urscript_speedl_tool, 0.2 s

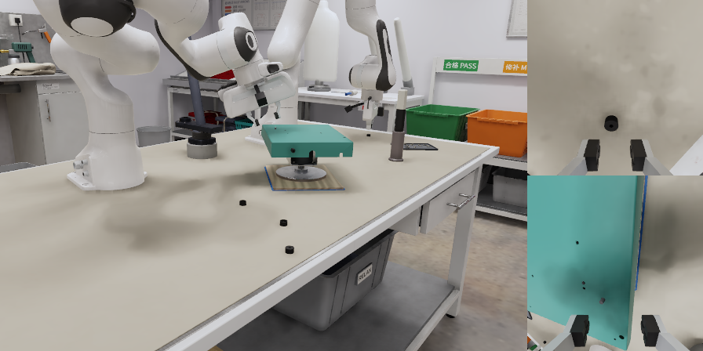R 11 183 1217, 34 94 2, -94 34 -8, 48. L 450 301 1823, 0 100 0, 35 0 94, 28. Camera 345, 0 28 96, 100 -2 0

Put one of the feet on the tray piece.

speedl(in_tool([0.000, 0.000, 0.000, 0.00, 0.00, 0.00]), a=5) # right
rq_move(102) # right
speedl(in_tool([0.001, -0.002, 0.011, 0.00, 0.00, 0.00]), a=5) # left
rq_move(167) # left
